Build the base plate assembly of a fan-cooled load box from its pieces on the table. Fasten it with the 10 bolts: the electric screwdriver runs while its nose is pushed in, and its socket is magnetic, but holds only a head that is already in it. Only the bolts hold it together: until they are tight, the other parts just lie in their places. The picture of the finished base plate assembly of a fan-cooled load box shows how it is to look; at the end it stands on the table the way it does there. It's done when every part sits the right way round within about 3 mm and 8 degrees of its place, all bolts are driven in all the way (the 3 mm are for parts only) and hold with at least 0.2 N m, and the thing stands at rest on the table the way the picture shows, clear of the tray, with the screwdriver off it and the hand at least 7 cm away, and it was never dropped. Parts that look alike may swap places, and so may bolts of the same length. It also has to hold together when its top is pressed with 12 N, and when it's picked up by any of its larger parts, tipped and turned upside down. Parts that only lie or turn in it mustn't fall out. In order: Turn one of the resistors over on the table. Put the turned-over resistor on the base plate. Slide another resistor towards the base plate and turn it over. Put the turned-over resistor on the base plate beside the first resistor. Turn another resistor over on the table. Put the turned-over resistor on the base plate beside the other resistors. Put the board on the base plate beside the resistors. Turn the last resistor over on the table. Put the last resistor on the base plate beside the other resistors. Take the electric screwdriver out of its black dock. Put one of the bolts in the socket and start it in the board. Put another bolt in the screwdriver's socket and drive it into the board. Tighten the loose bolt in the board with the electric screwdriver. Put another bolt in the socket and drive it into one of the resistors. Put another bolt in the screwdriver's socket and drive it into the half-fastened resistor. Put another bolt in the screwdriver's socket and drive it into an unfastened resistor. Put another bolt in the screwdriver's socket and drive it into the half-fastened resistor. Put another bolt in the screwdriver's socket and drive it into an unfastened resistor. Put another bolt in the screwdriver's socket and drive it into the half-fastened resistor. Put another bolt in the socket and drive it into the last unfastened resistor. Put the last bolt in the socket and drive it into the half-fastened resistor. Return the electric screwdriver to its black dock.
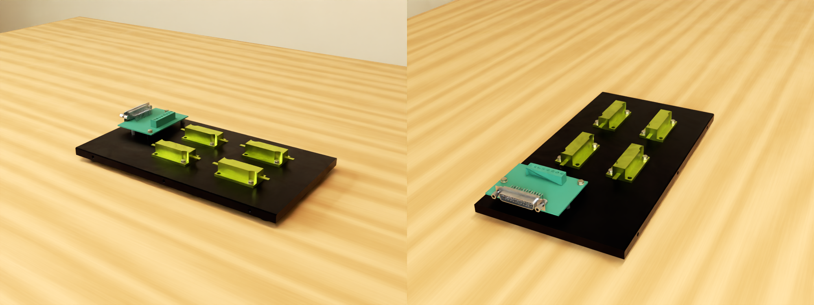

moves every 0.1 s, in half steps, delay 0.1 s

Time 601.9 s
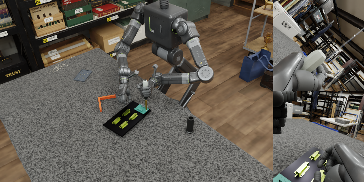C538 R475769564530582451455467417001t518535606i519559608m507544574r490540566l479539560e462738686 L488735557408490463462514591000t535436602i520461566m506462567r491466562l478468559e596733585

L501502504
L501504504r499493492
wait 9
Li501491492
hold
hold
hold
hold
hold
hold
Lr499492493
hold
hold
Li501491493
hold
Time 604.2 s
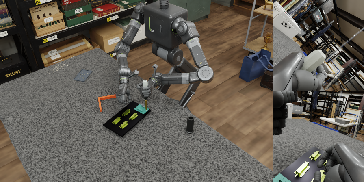C538 R475769564530582451455467417001t518535606i519559608m507544574r490540566l479539560e462738686 L488736557408491463462515591000t535436602i520461566m506462567r491466563l478468559e596734585

hold
Lr499493492
hold
hold
hold
hold
hold
hold
hold
Lr499493491
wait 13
Lr499493492
hold
hold
Lm499491491
hold
hold
hold
hold
hold
hold
hold
Lm500491491
hold
hold
Lr500492492
Lm500491492
hold
hold
hold
hold
hold
hold
Lr499493492
Li501492492
hold
hold
hold
hold
hold
hold
Lr499493492
Li501491493
hold
hold
hold
hold
hold
hold
hold
hold
hold
L500502502
L498502500
L496502499
hold
L498500498
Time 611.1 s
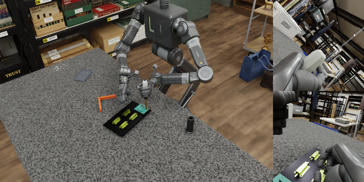C538 R475769564530582451455467417001t518535606i519559608m507544574r490540566l479539560e462738686 L487736557408491463462514591000t535436602i520461566m505462567r491466562l478468559e596734585

L498500498i500491493
hold
hold
L501500504
L505500507
L505500507
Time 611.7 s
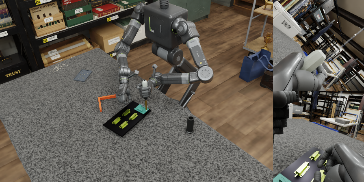C538 R475769564530582451455467417001t518535606i519559608m507544574r490540566l479539560e462738686 L487736557408492463462514591000t535436602i520461566m505462567r491466562l478468559e596734585

L505502505
hold
L501502504
hold
Li501491492
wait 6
Li502491492
hold
Ll499491489
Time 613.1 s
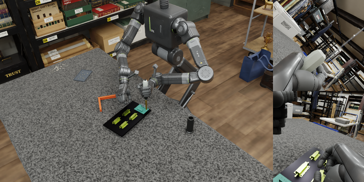C538 R475769564530582451455467417001t518535606i519559608m507544574r490540566l479539560e462738686 L488735557408491463462514591000t535436602i520461566m505462567r491466562l478468559e596734585

hold
hold
hold
Li500491493
Lm500491491
hold
hold
hold
hold
Ll500491488
hold
hold
hold
hold
Ll500491488
Ll501492489
hold
hold
Lm499491492l500492489
hold
hold
hold
hold
hold
Li501491492l500493489
hold
Lm500491491
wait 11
Ll500493488
hold
hold
Li502491493m500491492
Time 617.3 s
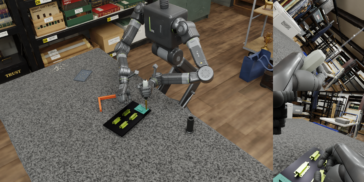C538 R475769564530582451455467417001t518535606i519559608m507544574r490540566l479539560e462738686 L488735557408491463462515591000t535436602i520461566m505462566r491466562l478468559e596734585

hold
hold
Li501491493l500492489
hold
hold
hold
Li500491493
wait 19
Li501491493
hold
L498502502
L496502501l501492489
hold
L496502501
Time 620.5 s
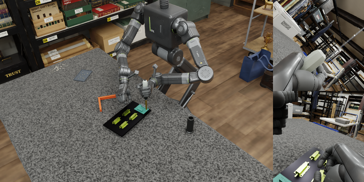C538 R475769564530582451455467417001t518535606i519559608m507544574r490540566l479539560e462738686 L488736557408491463462515591000t535436602i520461566m506462567r491466562l478468559e596734585

L496502499
L496502499
L496500499l500492490
L498500500
L501500504
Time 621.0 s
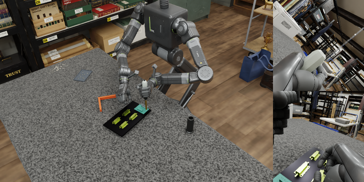C538 R475769564530582451455467417001t518535606i519559608m507544574r490540566l479539560e462738686 L487736556408492463462514591000t535436602i520461566m506462567r491466562l478468559e595734585

L503502506
hold
hold
Li501492492
hold
hold
Ll499493489
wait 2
L501500504
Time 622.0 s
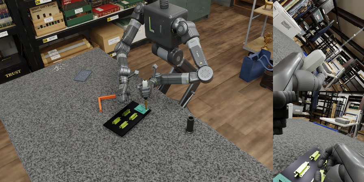C538 R475769564530582451455467417001t518535606i519559608m507544574r490540566l479539560e462738686 L487736557408491463462515591000t535436602i520461566m506462567r491466562l477468560e596734585

L501496504
L501492504
L501488504l500492489
L501484504
L501486504
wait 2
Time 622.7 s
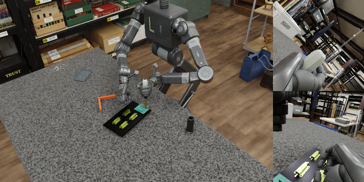C538 R475769564530582451455467417001t518535606i519559608m507544574r490540566l479539560e462738686 L488734557408490463462514591000t535436602i520461566m505462567r491466562l478468560e596733585

hold
hold
Ll501492489
Li501491493m499491491
hold
hold
Lm500491491
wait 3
Ll500493488
hold
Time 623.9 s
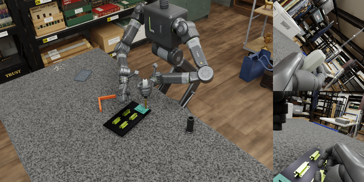C538 R475769564530582451455467417001t518535606i519559608m507544574r490540566l479539560e462738686 L488734557408490463462514591000t535436602i520461566m505462567r491466562l478468560e596733585

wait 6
Ll500492489
hold
hold
hold
Li500491492m500491492
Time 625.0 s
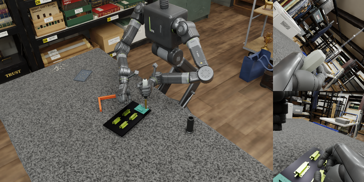C538 R475769564530582451455467417001t518535606i519559608m507544574r490540566l479539560e462738686 L488734557408490463462514591000t535436602i520461566m505462566r491466562l478468559e596733585

hold
hold
hold
hold
hold
hold
Li501491492
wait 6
Li502491493
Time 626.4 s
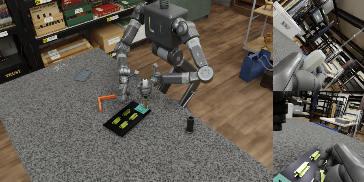C538 R475769564530582451455467417001t518535606i519559608m507544574r490540566l479539560e462738686 L488734557408490463462514591000t535436602i520461566m505462567r491466562l478468559e596733585

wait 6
Li500491493l500492490
hold
hold
hold
hold
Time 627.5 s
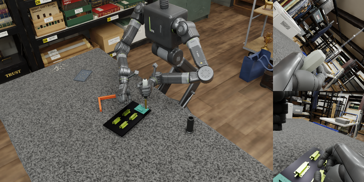C538 R475769564530582451455467417001t518535606i519559608m507544574r490540566l479539560e462738686 L488734557408490463462514591000t535436602i520461566m505462567r491466562l478468560e596733585

hold
hold
hold
Ll500492489
hold
hold
hold
Li501492492
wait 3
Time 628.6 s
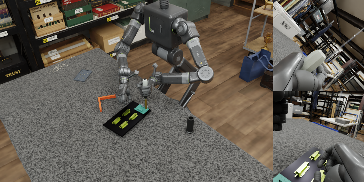C538 R475769564530582451455467417001t518535606i519559608m507544574r490540566l479539560e462738686 L488734557408490463462514591000t535436602i520461566m505462567r491466562l478468560e596733585

hold
hold
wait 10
Ll500492488
Li502491493
hold
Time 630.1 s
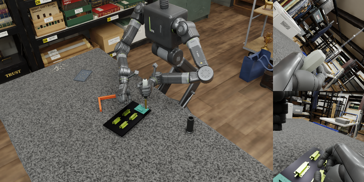C538 R475769564530582451455467417001t518535606i519559608m507544574r490540566l479539560e462738686 L488734557408490463462514591000t535436602i520461566m505462567r491466562l478468559e596733585

hold
Li501491493
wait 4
Li500491493
L502498502
L502500500
L502500500
L501500504
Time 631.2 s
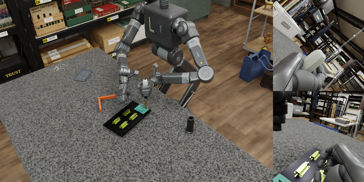C538 R475769564530582451455467417001t518535606i519559608m507544574r490540566l479539560e462738686 L488734557408490463462514591000t535436602i520461566m505462567r491466562l478468559e596733585

L501502504l500492489
L501504504
L500502502m500491491
L499500504
hold
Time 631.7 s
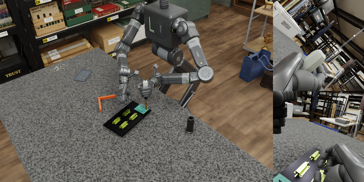C538 R475769564530582451455467417001t518535606i519559608m507544574r490540566l479539560e462738686 L488735557408490463462514591000t535436602i520461566m505462567r491466562l478468559e596734585

L501500504
L500500502
L500502502
L502502500
L502504500i501492492
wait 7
Li501491493m500491492
hold
hold
hold
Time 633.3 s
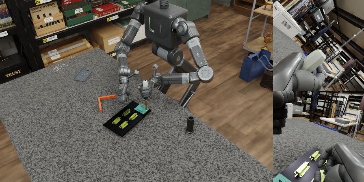C538 R475769564530582451455467417001t518535606i519559608m507544574r490540566l479539560e462738686 L488736557408491463462514591000t535436602i520461566m505462567r491466562l478468559e596734585

hold
hold
hold
hold
hold
hold
hold
hold
hold
hold
Lm499491492
hold
hold
hold
hold
hold
Ll501492489
hold
hold
Ll500492489
Lm500491492
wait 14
Lm500491491
Ll499492490
hold
hold
hold
hold
hold
hold
Li501492492l500492489
hold
hold
hold
hold
hold
Lm500491492
hold
hold
hold
hold
hold
hold
hold
Li500491493
Ll500492488
hold
hold
hold
Lm499491491l501492489
hold
hold
hold
hold
Li501492492
Ll500492489
hold
L500502502m500491492
